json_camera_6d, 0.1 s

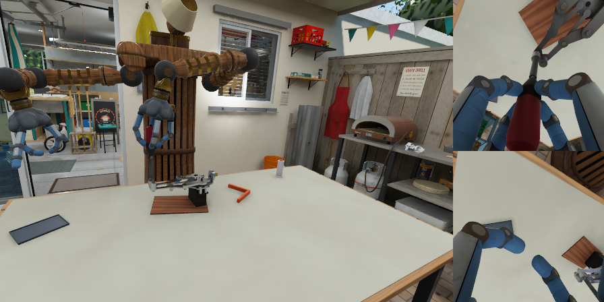R -701 12 874, 18 91 36, 98 -21 4, 22, tips 0 -20 163, 146 0 158, 0 21 163, -146 0 157. L -301 -29 890, -25 96 16, 88 16 44, 31, tips 0 26 177, 24 -2 176, -2 -25 176, -26 2 177. Base. Camera 540, 7 -96 -27
{"right": {"position": [-0.701, 0.012, 0.874], "rotation": [-0.114, -0.346, 0.931, 0.977, -0.208, 0.042], "gripper": 0.022, "thumb": [0.000, -0.020, 0.163], "index": [0.146, 0.000, 0.158], "middle": [0.000, 0.021, 0.163], "ring": [-0.146, 0.000, 0.157]}, "left": {"position": [-0.301, -0.029, 0.890], "rotation": [-0.397, -0.248, 0.884, 0.883, 0.161, 0.441], "gripper": 0.031, "thumb": [0.000, 0.026, 0.177], "index": [0.024, -0.002, 0.176], "middle": [-0.002, -0.025, 0.176], "ring": [-0.026, 0.002, 0.177]}, "base": [0.000, 0.000, 0.000]}

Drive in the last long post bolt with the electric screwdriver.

{"right": {"position": [-0.701, 0.012, 0.874], "rotation": [-0.114, -0.346, 0.931, 0.977, -0.208, 0.042], "gripper": 0.022, "thumb": [0.000, -0.020, 0.163], "index": [0.145, 0.000, 0.158], "middle": [0.000, 0.020, 0.163], "ring": [-0.147, 0.000, 0.157]}, "left": {"position": [-0.301, -0.025, 0.892], "rotation": [-0.397, -0.249, 0.883, 0.883, 0.159, 0.442], "gripper": 0.016, "thumb": [0.000, 0.004, 0.163], "index": [-0.005, 0.000, 0.157], "middle": [-0.001, 0.004, 0.160], "ring": [0.004, -0.001, 0.159]}, "base": [0.000, 0.000, 0.000]}
